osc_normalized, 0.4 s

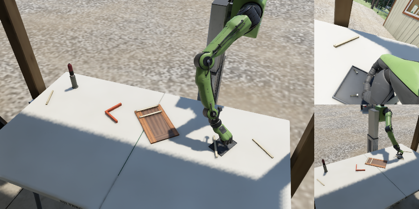R 133 -528 21, 5 19 -98, 91 -41 -3, 0, tips 18 39 106, 20 52 108, 7 44 68, -10 41 60. Base. Camera 230 -1633 1197, -33 68 -65, 90 43 -1

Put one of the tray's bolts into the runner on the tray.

[-0.009, 0.032, 0.036, -0.096, -0.032, 0.313, 1.00, 0.000, 0.000, 0.000, 0.000, 0.000, 0.000, 0.000, 0.000, 0.000, 0.000, 0.000, 0.000, 0.000, 0.000, 0.000]
